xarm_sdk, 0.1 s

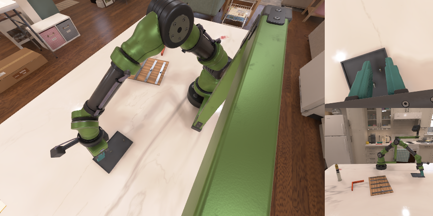R 271 501 37, 7 33 -94, 98 -22 0, 26. Camera 12 442 530, 24 -44 -87, -88 -48 0
arm.set_servo_cartesian([271.0, 501.4, 37.2, 179.9, -19.9, 77.6])
arm.set_gripper_position(232)

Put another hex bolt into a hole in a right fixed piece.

arm.set_servo_cartesian([271.0, 501.4, 35.2, 179.9, -19.9, 77.6])
arm.set_gripper_position(187)
